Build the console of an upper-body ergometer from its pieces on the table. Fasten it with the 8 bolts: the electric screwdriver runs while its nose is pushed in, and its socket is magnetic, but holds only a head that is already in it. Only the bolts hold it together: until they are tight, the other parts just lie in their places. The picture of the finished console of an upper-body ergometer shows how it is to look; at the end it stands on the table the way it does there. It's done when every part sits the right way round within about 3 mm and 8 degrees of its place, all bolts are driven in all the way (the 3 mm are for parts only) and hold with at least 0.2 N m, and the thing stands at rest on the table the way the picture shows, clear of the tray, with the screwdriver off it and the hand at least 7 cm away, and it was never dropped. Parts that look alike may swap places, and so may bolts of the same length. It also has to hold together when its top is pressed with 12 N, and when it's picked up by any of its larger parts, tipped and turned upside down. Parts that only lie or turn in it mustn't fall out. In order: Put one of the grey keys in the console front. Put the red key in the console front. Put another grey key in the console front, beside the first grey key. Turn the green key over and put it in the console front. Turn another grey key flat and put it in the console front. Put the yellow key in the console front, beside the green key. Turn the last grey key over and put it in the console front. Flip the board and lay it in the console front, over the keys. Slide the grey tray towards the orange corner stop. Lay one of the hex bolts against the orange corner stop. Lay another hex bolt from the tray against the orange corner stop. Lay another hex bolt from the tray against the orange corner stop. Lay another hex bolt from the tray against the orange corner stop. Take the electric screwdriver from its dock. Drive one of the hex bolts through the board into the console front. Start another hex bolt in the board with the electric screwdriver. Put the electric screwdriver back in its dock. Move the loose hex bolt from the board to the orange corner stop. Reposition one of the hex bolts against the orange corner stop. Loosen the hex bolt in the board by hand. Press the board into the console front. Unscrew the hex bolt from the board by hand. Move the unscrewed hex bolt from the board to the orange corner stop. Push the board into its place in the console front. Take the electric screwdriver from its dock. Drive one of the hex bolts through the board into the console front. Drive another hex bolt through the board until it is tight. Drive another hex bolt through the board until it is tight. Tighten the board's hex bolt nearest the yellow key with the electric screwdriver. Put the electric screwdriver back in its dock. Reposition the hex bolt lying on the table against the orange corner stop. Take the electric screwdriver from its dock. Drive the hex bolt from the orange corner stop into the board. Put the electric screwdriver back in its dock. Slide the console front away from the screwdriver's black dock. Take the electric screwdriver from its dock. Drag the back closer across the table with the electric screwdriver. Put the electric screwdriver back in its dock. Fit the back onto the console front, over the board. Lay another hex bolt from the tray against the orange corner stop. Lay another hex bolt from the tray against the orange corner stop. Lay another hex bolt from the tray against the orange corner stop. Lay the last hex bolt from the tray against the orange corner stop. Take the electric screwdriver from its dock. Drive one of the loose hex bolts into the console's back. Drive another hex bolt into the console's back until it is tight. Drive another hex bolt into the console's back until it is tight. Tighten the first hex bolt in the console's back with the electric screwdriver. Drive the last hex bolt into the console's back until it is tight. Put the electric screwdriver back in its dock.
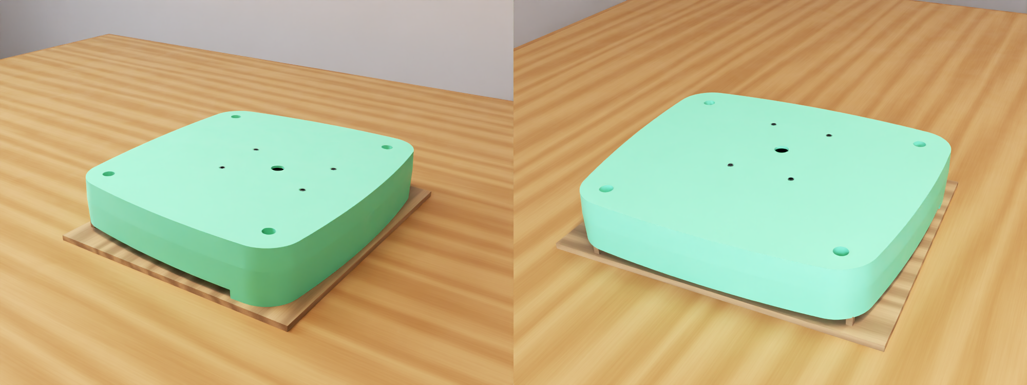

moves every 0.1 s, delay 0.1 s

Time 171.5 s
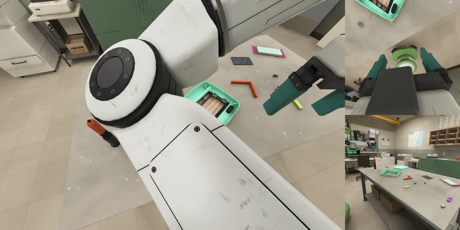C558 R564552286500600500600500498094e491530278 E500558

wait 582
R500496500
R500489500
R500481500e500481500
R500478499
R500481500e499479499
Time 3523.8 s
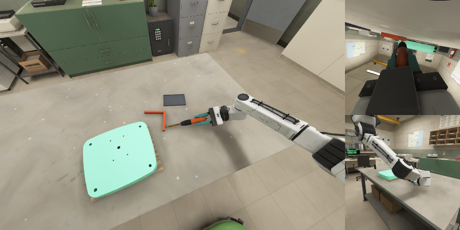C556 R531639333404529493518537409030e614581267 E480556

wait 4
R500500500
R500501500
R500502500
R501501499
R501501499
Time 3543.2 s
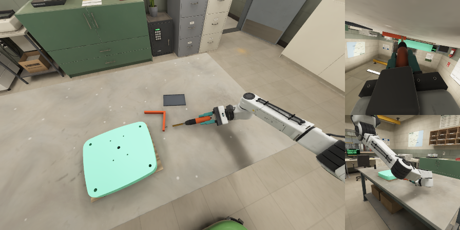C556 R537638333404528493518537409030e616581265 E480556

R502493507492498499500
R504489512487498499500
R504487515484497498500e490483530
R502491513485497498500
R497500509490498499500
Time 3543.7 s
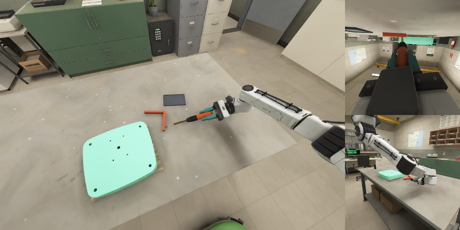C556 R538634339406529484522519404030e613576274 E480556

R494509503495500500500
R494512500
R496509499
hold
R500500499
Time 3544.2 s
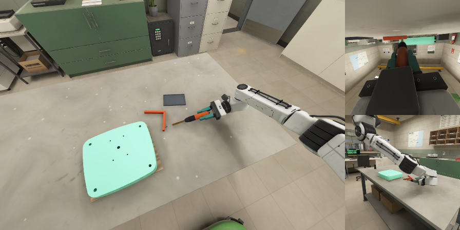C556 R536638340406528481523512403030e608577280 E480556

hold
hold
hold
hold
hold
R500499500
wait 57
R495500499500499501500
R489501499
R485501498501498501500
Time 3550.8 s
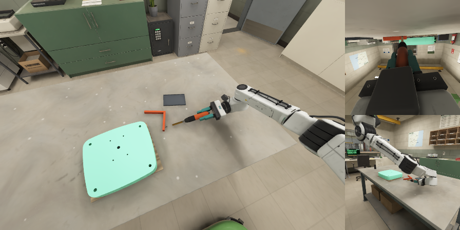C556 R535638340406528480524512404030e606577280 E480556

R486500498
R491500499
R496500499
hold
hold
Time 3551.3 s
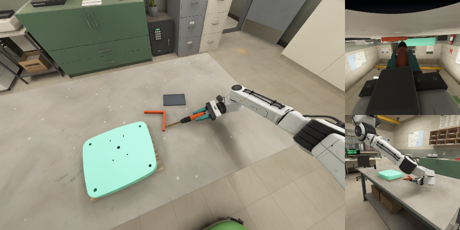C556 R530639339406528480525513404030e605578281 E480556

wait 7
R500499500
R500501500
R500502500
R500502500
R500501500
R500501500e498497502
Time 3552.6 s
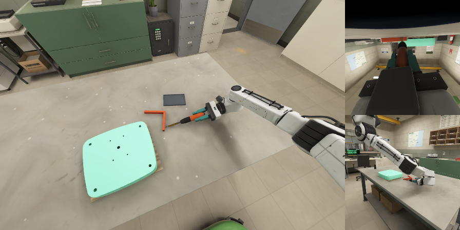C556 R530640339406528479525513404030e604579281 E480556

R500502499
R500503499
R500499500500500500500
hold
hold
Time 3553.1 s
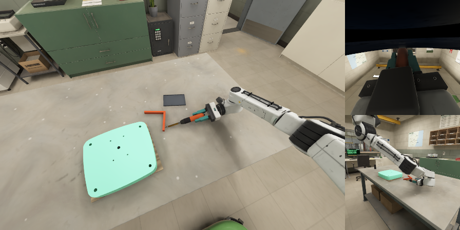C556 R530641339406526480524514404030e603579281 E480556

hold
hold
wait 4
R500499500500500499500
hold
hold
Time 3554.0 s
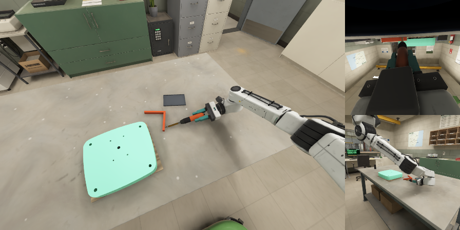C556 R530640339406528479525513404030e604579281 E480556

hold
R500500499
R499501499
R498501499
R497501499
hold
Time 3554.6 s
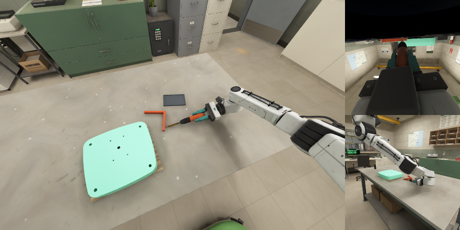C556 R529641339406527479525513404030e603579281 E480556

hold
R499500500
hold
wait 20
R500500501
hold
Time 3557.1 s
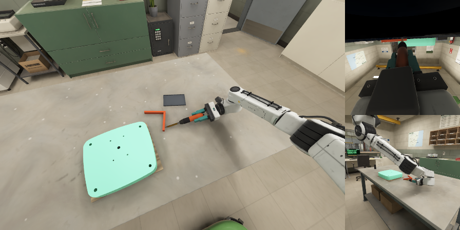C556 R529641339406527479525513404030e603579281 E480556

hold
R500500501
hold
hold
hold
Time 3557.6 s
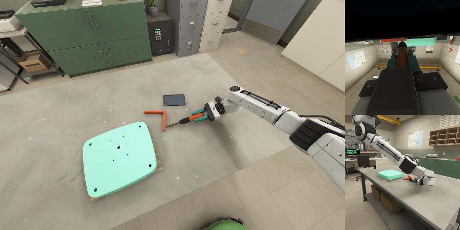C556 R529641339406527479525513404030e603579282 E480556

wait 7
R500501501
hold
hold
hold
hold
R500500501
hold
hold
hold
hold
hold
R499500500
R498501500
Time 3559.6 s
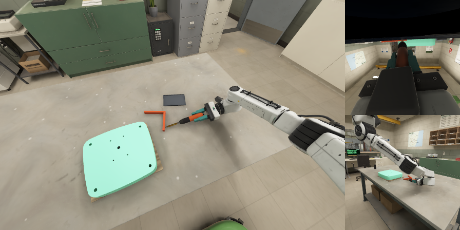C556 R528641339406527479525513404030e603579282 E480556

R496501499
R495501499
R495500499
hold
hold
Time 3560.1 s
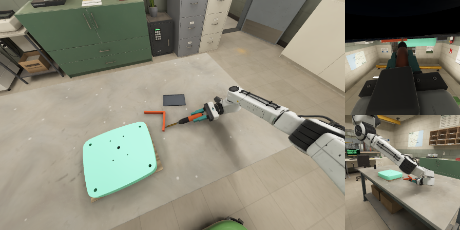C556 R527641339406527479525513404030e603579282 E480556

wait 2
R496501499
R497500499
R500499500
R505498501
R510496501
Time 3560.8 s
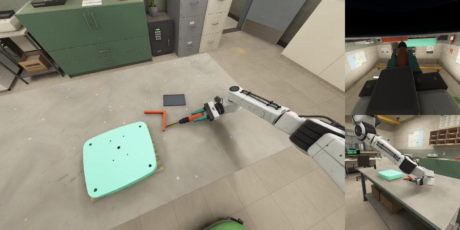C556 R528640339406527479525513404030e603579281 E480556

R515494502
R516493502
R513494502
R508496501
hold
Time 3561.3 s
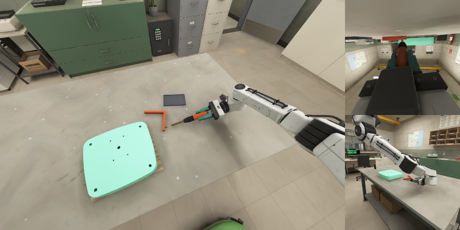C556 R535638340406528479525513404030e605577281 E480556

hold
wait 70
R502497499497501500500
R504493497492504499500
R507489495486508498500e518498485
R510486493482510497500
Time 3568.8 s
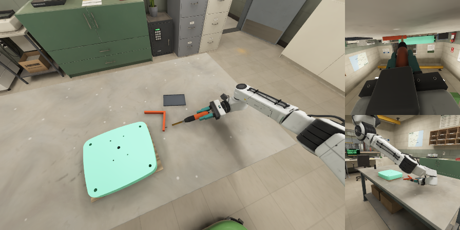C556 R536637339406528481521506402030e609577278 E480556

R508491493483509497500
R501501495489506499500
R495509496494503500500
R494511497
R496509498
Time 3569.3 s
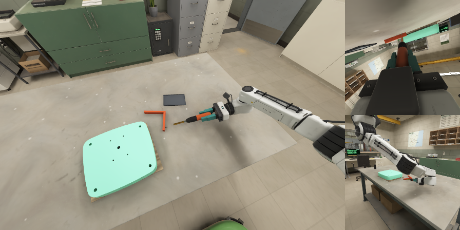C556 R537636337405528486510485402030e613576274 E480556

hold
hold
hold
hold
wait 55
R495500498500501500500
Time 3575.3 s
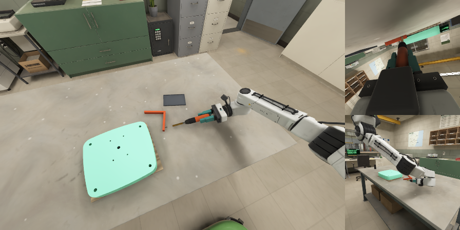C556 R536638336405528486510484402030e612577274 E480556

R489500497500502500500
R486500496501502501500
R488500496501502501500
R492500497
hold
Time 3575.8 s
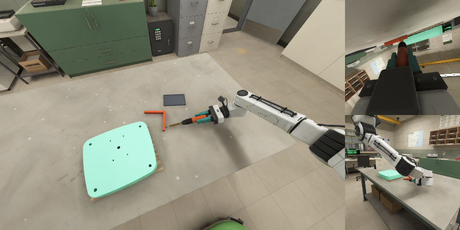C556 R531639335405528489507485401030e613579272 E480556

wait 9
R500499499
R500500499
R500502499
R500502500
R500501500
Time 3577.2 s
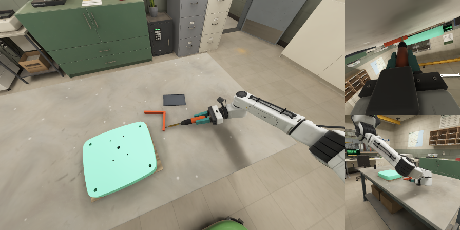C556 R531639335405528489507485401030e613579272 E480556

R500501500
R500502500
R500502500
R500499500
R500498500
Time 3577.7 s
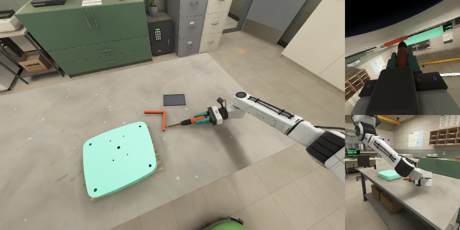C556 R531640335404527489507485401030e611580272 E480556

hold
hold
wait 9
R500500500
R500501500
hold
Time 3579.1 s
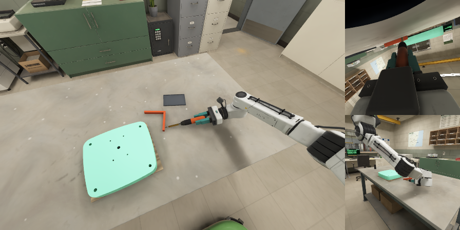C556 R531640335404528489507485401030e612580272 E480556

hold
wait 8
R499500499
hold
R499500499
hold
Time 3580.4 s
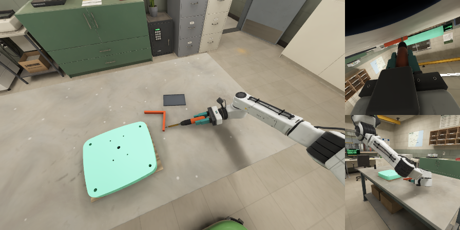C556 R530640335404527490507485401030e612580272 E480556

hold
hold
hold
hold
hold
hold
hold
hold
R499500500
R499500499
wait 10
R499500500
hold
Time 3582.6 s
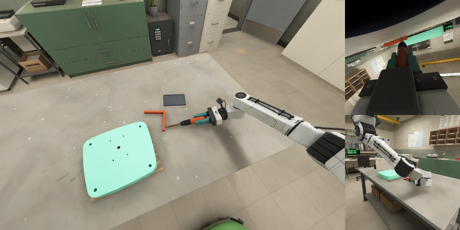C556 R530640334404527490507485401030e612580272 E480556

hold
R499500500
hold
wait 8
R499499500
hold
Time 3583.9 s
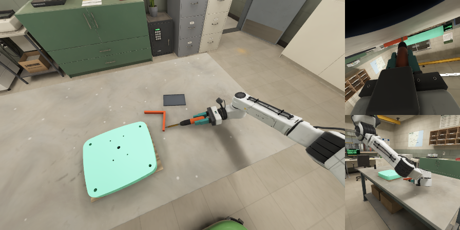C556 R530640334404527489507485401030e612580272 E480556

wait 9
R500500500
R499500500
hold
R499500499
hold
hold
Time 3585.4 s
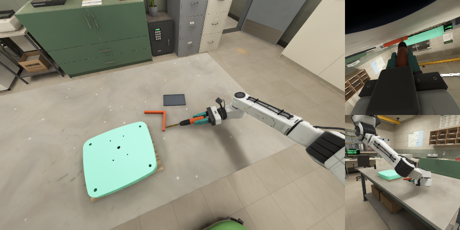C556 R529640334404527489507485401030e612580272 E480556

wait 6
R499500500
hold
R498500500
hold
hold
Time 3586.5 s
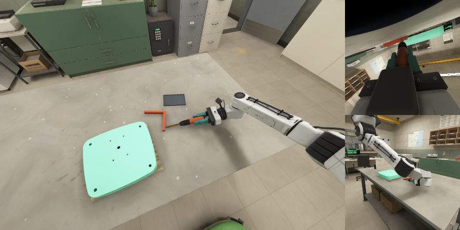C556 R529640334404527489507485401030e611580272 E480556

hold
hold
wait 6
R501500501
R502500501
hold
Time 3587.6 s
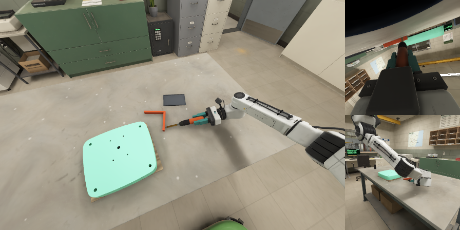C556 R529640334404527489507485401030e611581272 E480556

hold
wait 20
R500500499
R499500499
hold
hold
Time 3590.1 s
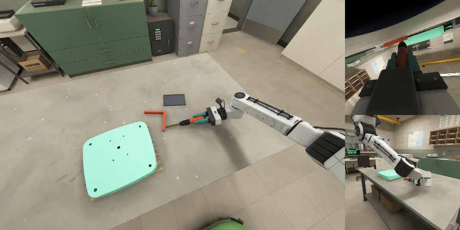C556 R529640334404527490507485401030e611581272 E480556

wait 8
R499499500
R498499500
R498500500
hold
R498500500
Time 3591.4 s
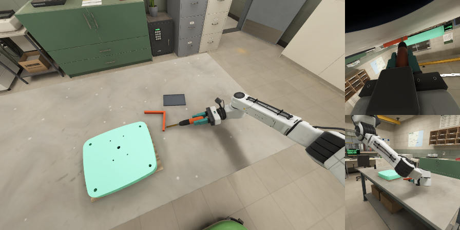C556 R528640334404527489507485401030e611581272 E480556

hold
hold
hold
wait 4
R501499500
R505498501
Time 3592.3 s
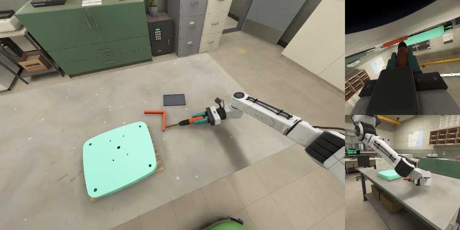C556 R528640334404527489507485401030e611580272 E480556

R512496502
R517494503
R517494503
R514495502
R509497501
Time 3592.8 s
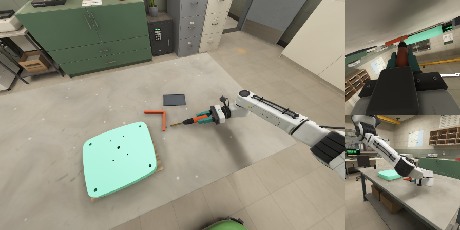C556 R535638335405528489507485401030e614579271 E480556

R504498500
hold
hold
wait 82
R497499498500502500500
R494500496500504500500
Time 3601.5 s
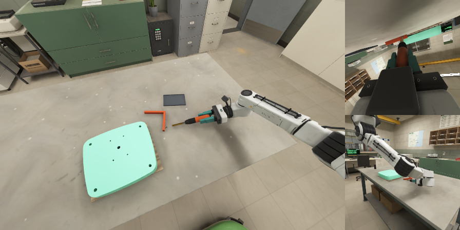C556 R536638336405528490506485401030e614579270 E480556

R492500494500505501500e508500490
R492500494500506501500
R493500495500506501500
R493499495500506501500
R492500496500504500500
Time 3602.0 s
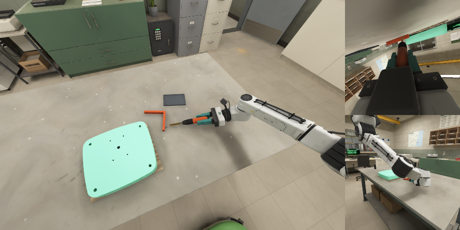C556 R533638333404528498497485401030e618579266 E480556

R491500497500502500500
R490500498
R490500500
R493500500
hold
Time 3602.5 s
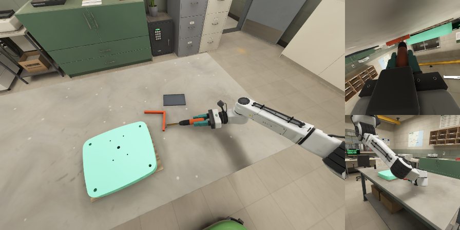C556 R527639332404529502494485401030e617580265 E480556

hold
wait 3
R500500500
R500501500
R500501500
R500502500
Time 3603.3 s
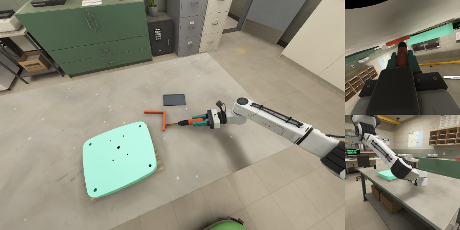C556 R527639332404529502494485401030e617580265 E480556

R500499500
hold
hold
hold
hold
hold
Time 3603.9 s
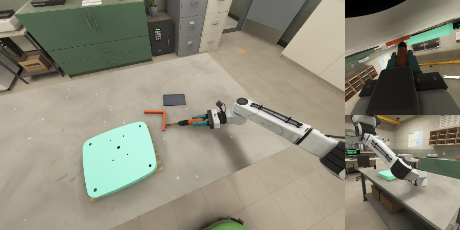C556 R527640332404528502494485401030e617580265 E480556

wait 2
R500499499
hold
R500499498
R500499498
R500499497
hold
R500499498
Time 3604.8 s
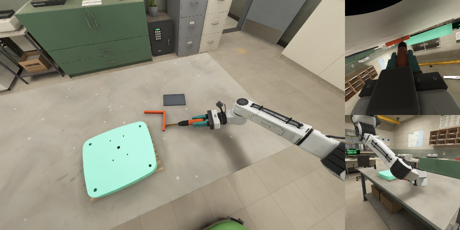C556 R527640331404529502493485401030e618580264 E480556

R500498498
R500499497
hold
R500499498
R500499498
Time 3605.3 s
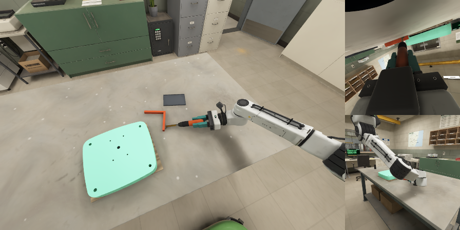C556 R527639330404529502493485401030e618580263 E480556

hold
R500499499
hold
hold
hold
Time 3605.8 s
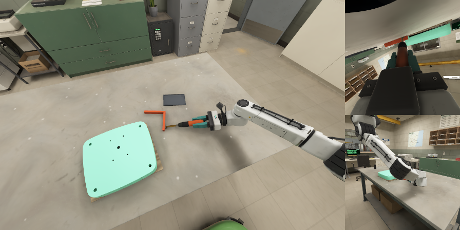C556 R527639330404529502493485401030e618580263 E480556

hold
hold
hold
hold
hold
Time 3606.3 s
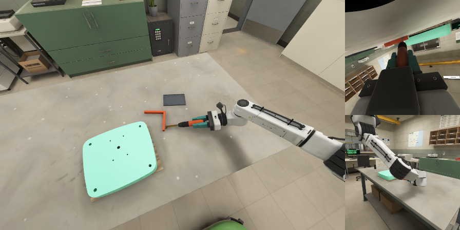C556 R527639330404529502494485401030e618580263 E480556

hold
hold
hold
hold
hold
hold
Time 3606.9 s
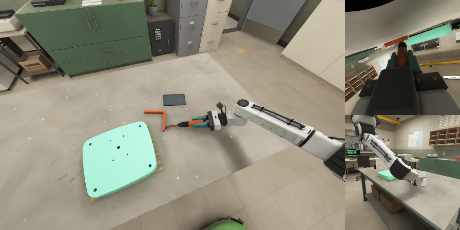C556 R527639330404529502494485401030e618580263 E480556

hold
hold
hold
hold
hold
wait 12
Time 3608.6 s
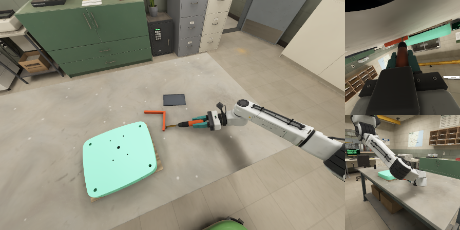C556 R527639330404529502494485401030e618580263 E480556

hold
hold
hold
hold
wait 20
R500499499
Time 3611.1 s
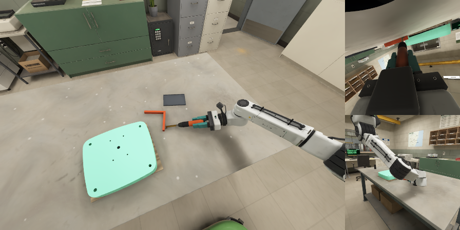C556 R527639330404529502494485401030e618580263 E480556

R500499498
hold
hold
hold
hold
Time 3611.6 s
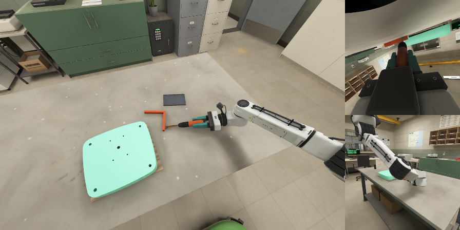C556 R527639329404529502493485401030e619580263 E480556

hold
hold
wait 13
R500497501
R501496503
R506494502
